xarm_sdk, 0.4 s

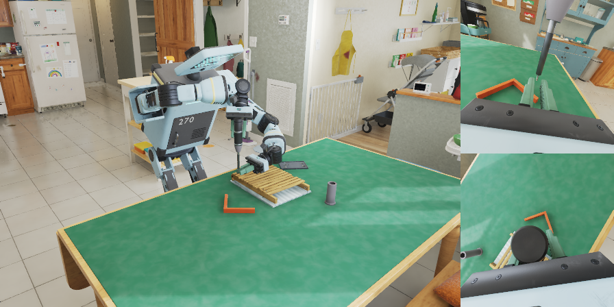R 591 -86 301, 35 -36 -86, -73 -69 -1, 36. L 589 -70 124, -4 -99 -15, -100 5 -1, 13. Base. Camera 1716 -1017 804, -73 57 -37, 62 78 0
right.set_servo_cartesian([590.8, -85.9, 301.4, -179.3, -30.5, -47.1])
right.set_gripper_position(282)
left.set_servo_cartesian([588.8, -70.1, 124.4, -178.1, -81.2, -94.5])
left.set_gripper_position(99)
base.move(0.0, 0.0, 0.0)

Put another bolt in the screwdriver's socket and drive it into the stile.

right.set_servo_cartesian([597.6, -75.5, 314.7, -180.3, -28.7, -38.1])
right.set_gripper_position(204)
left.set_servo_cartesian([596.1, -29.4, 117.2, -178.7, -74.7, -93.9])
left.set_gripper_position(115)
base.move(-0.2, 0.1, 0.0)
